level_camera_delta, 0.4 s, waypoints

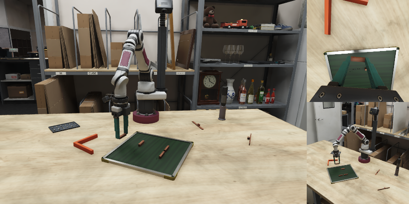R -137 380 869, 0 100 6, 53 -5 85, 45. Camera 1212, 0 25 97, 100 -2 0

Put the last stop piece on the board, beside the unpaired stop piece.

R589513475495451498494
